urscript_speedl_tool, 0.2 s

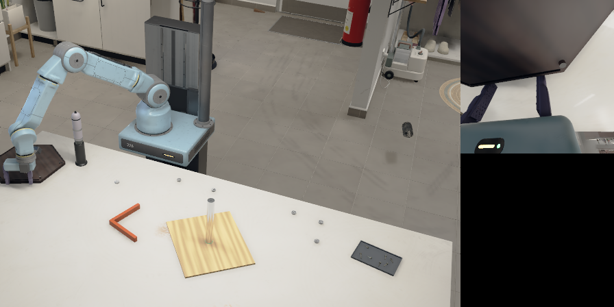R -685 1249 1619, 1 99 -12, 100 0 9, 72. Base. Camera 1266, 3 56 83, 100 -6 0

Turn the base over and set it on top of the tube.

speedl(in_tool([0.115, -0.040, -0.010, 0.05, 0.01, 0.36]), a=5)
rq_move(0)
set_base([0.000, 0.000, 0.00])
